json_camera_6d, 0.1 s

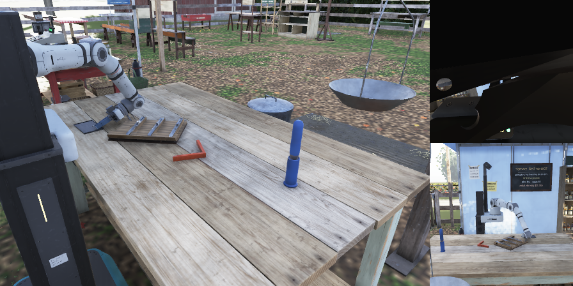R -568 -84 1459, -73 60 -32, 53 21 -82, 5. Base. Camera 578, 0 -90 -44
{"arm": {"position": [-0.568, -0.084, 1.459], "rotation": [0.430, 0.770, 0.471, 0.532, 0.205, -0.822], "gripper": 0.005}, "base": [0.000, 0.000, 0.000]}

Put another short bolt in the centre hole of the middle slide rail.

{"arm": {"position": [-0.567, -0.088, 1.457], "rotation": [0.430, 0.766, 0.478, 0.532, 0.212, -0.820], "gripper": 0.000}, "base": [0.000, 0.000, 0.000]}
